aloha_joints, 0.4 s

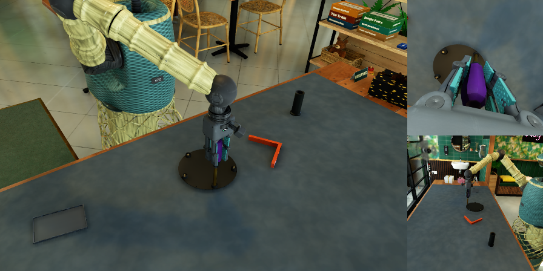R joints 138 18 33 90 -38 -64 -149, 803 -129 150, -2 1 -100, 5 -100 -1, 28. Torso joints 430. Camera 1401 -633 830, -63 48 -61, 58 81 3
[2.400, 0.322, 0.577, 1.569, -0.658, -1.122, -2.593, 0.25, 0.430]

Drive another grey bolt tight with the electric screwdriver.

[2.396, 0.321, 0.574, 1.571, -0.658, -1.117, -2.586, 0.00, 0.429]
